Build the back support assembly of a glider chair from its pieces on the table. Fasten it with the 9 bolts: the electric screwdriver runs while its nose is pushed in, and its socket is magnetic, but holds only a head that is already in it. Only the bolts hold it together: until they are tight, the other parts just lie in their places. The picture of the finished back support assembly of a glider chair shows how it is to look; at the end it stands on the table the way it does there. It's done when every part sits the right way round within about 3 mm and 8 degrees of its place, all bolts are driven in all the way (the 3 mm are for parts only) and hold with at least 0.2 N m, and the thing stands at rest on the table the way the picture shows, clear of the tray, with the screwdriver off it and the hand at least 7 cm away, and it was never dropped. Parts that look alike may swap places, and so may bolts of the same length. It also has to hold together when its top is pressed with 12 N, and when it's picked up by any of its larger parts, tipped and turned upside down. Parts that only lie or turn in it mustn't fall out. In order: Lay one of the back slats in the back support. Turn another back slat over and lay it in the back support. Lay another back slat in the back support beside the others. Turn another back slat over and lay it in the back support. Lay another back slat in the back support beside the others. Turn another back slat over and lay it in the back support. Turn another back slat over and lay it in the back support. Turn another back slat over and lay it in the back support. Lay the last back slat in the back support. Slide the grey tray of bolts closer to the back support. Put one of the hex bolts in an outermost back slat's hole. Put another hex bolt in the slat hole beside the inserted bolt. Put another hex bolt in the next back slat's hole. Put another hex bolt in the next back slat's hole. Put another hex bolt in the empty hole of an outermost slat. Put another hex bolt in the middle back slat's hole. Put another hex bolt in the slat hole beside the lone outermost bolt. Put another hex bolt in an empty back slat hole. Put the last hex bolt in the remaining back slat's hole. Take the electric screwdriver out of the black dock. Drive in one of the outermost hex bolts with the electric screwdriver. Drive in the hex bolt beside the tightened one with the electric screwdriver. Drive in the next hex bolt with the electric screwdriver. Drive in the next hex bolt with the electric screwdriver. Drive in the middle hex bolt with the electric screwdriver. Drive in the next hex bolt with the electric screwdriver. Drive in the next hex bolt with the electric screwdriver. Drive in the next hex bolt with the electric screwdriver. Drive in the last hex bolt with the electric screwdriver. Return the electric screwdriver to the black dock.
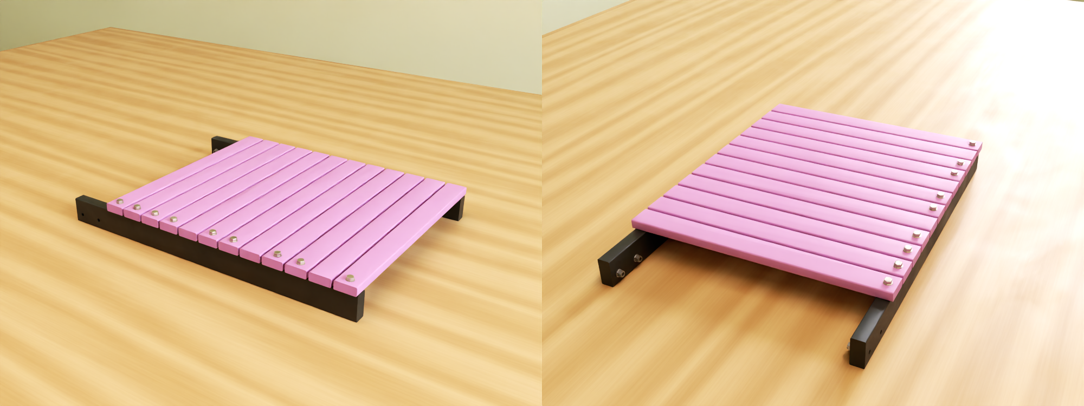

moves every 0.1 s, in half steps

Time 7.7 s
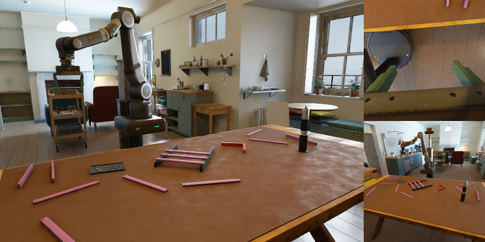C511 R349524574500600500415500447110e410425632

R502498502
hold
hold
R502500500
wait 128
R502500502500500500460
R504506494500504500460
R505518482500510500460
R508534461500522500500
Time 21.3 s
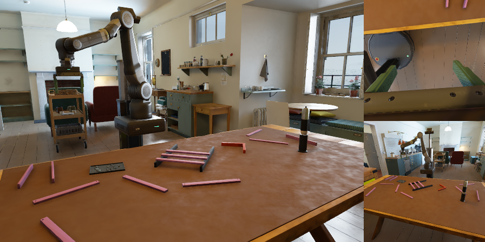C511 R350526573500600500413500450107e409426630

R511548447500534500460
R516560437500544500460
R520568431498552502468
R520574429498556502500
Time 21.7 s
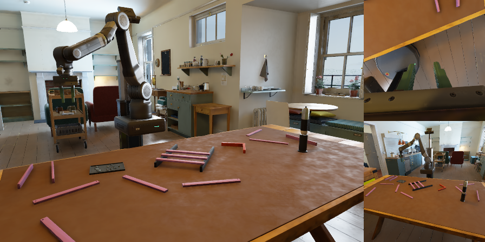C511 R352539559499600500402499479035e405430618

R518576427500558500500
R516576427500560500500
R516576429498560500500
R516576427498558500500
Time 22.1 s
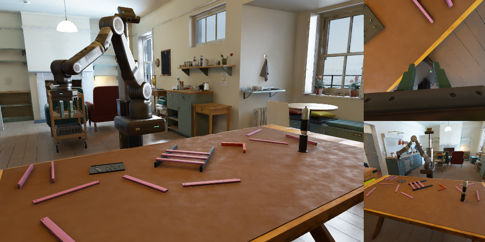C511 R356555544500600501403499523035e401440601

R515578423498558500500
R515578423498558500500
R518576427498558500500
R518572429498556500500
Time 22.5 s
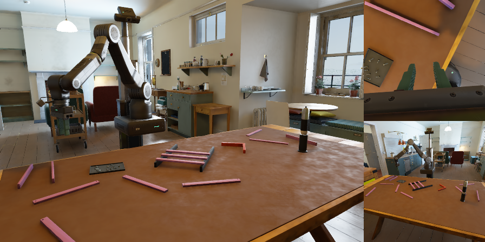C511 R359572527500600500421500562035e399453584

R518568429498554502500
R516560437500546500500
R513550449498536500500
R508536463498524500500
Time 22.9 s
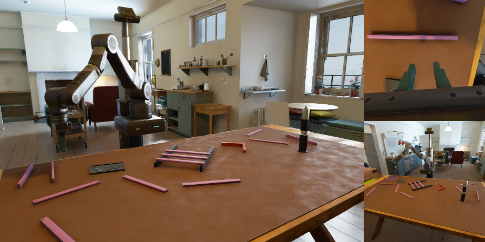C511 R362586513500600500447500585035e399466572

R505522478498514500500
R501510490
R502500498498502500500
hold
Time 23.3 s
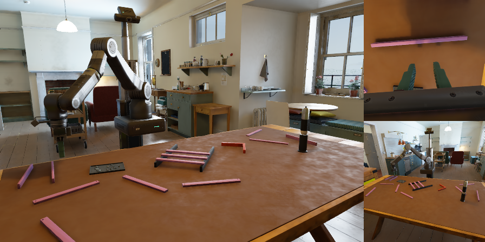C511 R363589510500600500452500588035e400470570

R500498502500500500500
hold
hold
hold
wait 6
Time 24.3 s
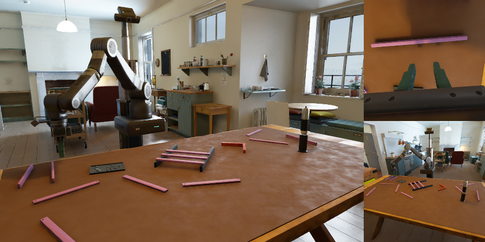C511 R363589510500600500452500588035e399470570

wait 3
R500508500
R498524496
R496532494
R494530496
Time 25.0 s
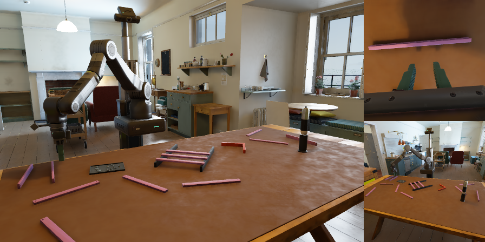C511 R362594508500600500452500588035e399473568

R496518498
hold
R500498502
hold
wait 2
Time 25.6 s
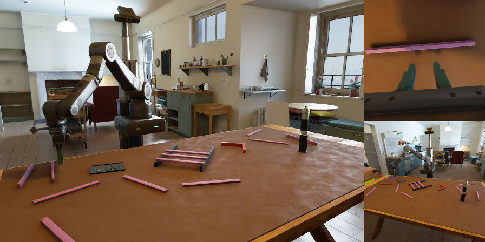C511 R362596508500600500452500588035e398475567

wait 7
R500488502500496500500
R500474500500486500500
R496466498500472500500
R488468495500456500500
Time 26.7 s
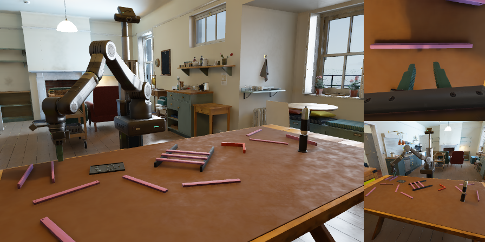C511 R361592508500600500443500582035e398473568

R484480493500450500500
R482490493498452500500
R486496495498462500500
R490494499500474500500
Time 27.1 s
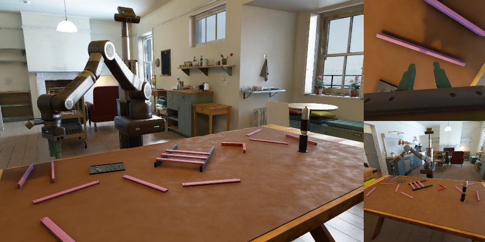C511 R358590506500600499419500559035e397474568

R496494500500486500500
R500496502500494502500
hold
R502498502500500500500
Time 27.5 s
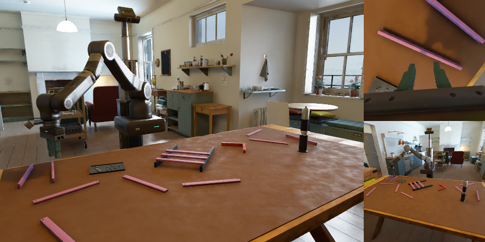C511 R357589505499600500415499553035e397474568

R500498502
hold
hold
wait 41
R498500504500494500500
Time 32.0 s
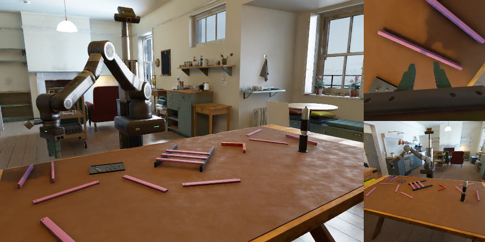C511 R357589505499600500415500553035e397474568

R494504508502484502500
R489508513504470502505
R485510517508456502500
R479512519510442503500
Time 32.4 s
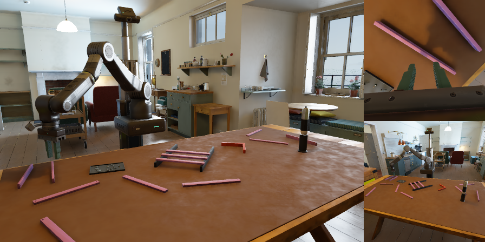C511 R355591507498600503406497534035e395475568

R477514521510434501500
R477516521512432501497
R479516519512432499500
R481512517512438499500
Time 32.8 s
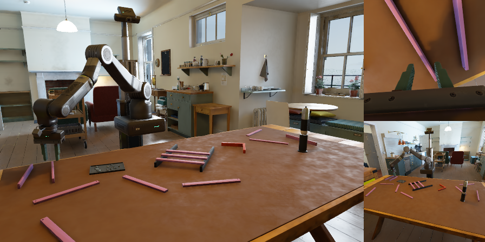C511 R350595511494599510401496485040e394479566

R483510517510448499500
R487508515508462498500
R493506512506474498500
R494502508504486500500
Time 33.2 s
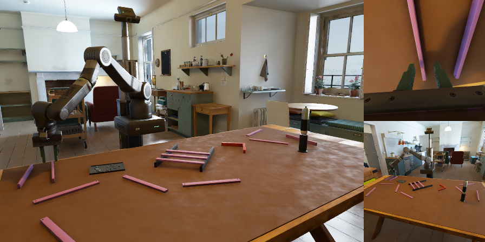C511 R347597514492599514410499455037e392481566

hold
R500498502
hold
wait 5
R508500496
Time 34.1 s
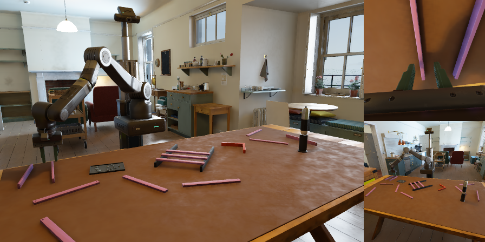C511 R347597514491599515411499454037e392481565

R517502483498498498500
R532506468490498495500
R545510457479500491500
R544516459477500489500
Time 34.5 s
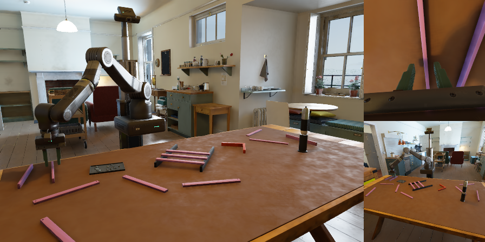C511 R354599506496600505412499453037e395482564

R532520470483500491500
R521518487492500494500
R516510501
R514500507
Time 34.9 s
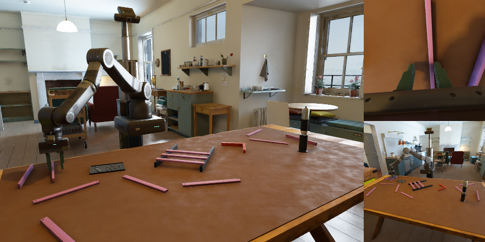C511 R359603504499600500412499453037e396483563

R513496509
R504498506
R490506499
R486512495
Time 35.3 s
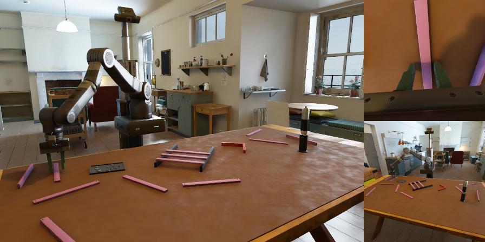C511 R359604504499600500412499453037e396483563

R492514498
R500508502498500500500
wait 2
R500498502500500500484
hold
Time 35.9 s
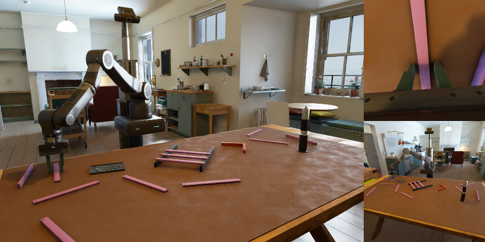C511 R358606504499600499412499453037e396485563

hold
hold
R500498502500500500476
hold
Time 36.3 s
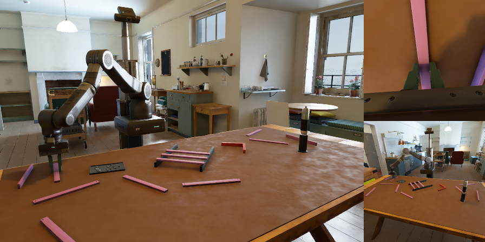C511 R358606504499600500412499453019e395485562

hold
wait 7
R504492504
R510480505
R525466513500498500500
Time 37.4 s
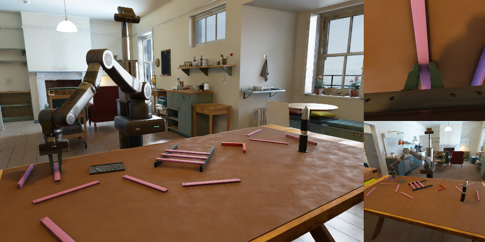C511 R359604504499600500412499453019e396483563

R545456521500494500500
R566454528500488500500
R584456535500482500500
R593460538500480500500
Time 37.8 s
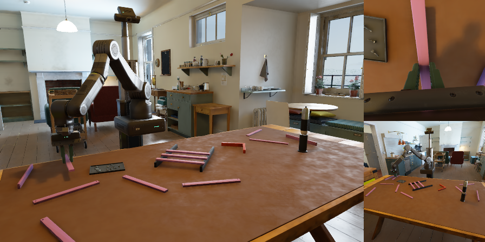C511 R372595509499600499416499446019e404471568

R595462538500480500500
R595466538500482498500
R595470538500482498500
R597472540502482500500
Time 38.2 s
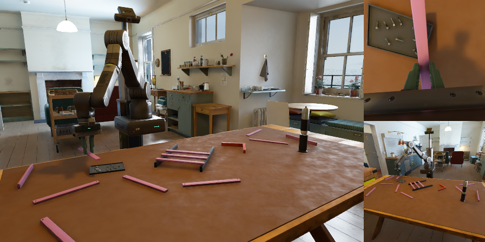C511 R392588517499600499424499435019e416460574

R597470540502482500500
R597468542500482500500
R597468542500482498500
R601470540500482498500
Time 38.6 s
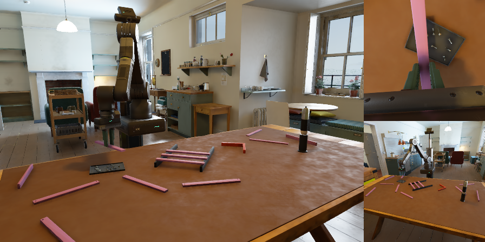C511 R413582525499600499434499425019e429451582

R601474540500482500500
R601476540500482500500
R599476542500482500500
R597474542500482498500
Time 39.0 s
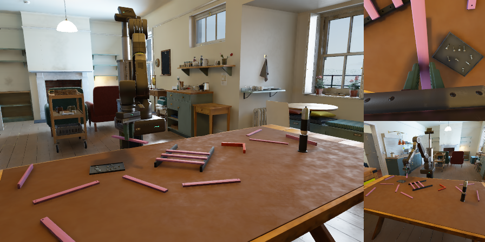C511 R435577534499600499445499417019e441445590

R595476542500482498500
R595476538502482500500
R596476536502482500500
R596478538500482498500
